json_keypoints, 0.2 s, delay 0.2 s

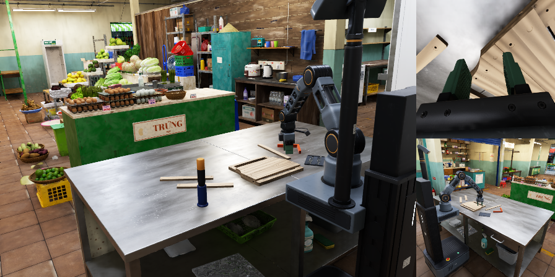R 495 -146 843, -2 -4 -100, -82 58 -1, 48. Base. Camera -700 1111 1415, 81 -51 -28, -54 -84 -4
{"arm": {"points": [497.0, -141.6, 963.2, 522.7, -165.4, 843.5, 467.3, -126.3, 843.1]}, "base": [0.0, 0.0, 0.000]}

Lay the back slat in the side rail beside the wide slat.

{"arm": {"points": [525.7, -172.9, 955.1, 538.8, -205.6, 835.5, 509.3, -144.5, 834.8]}}
